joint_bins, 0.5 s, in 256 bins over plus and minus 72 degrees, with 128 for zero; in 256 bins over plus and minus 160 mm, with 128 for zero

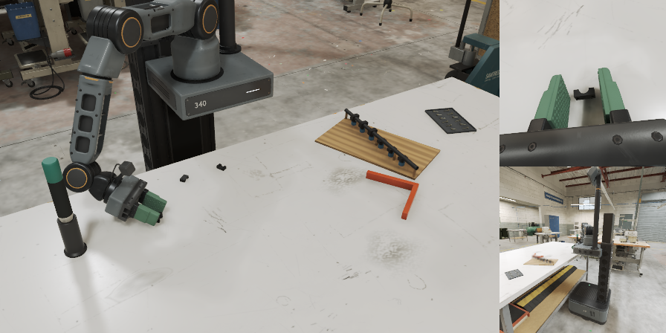R joints 57 73 80 65 75 27, 442 -291 24, 62 67 -42, 74 -68 1, 35. Torso joints 525. Base. Camera 1289 -524 732, -72 41 -57, 50 87 -1

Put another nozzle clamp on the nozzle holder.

128 128 128 128 128 128 0 128 128 128 128
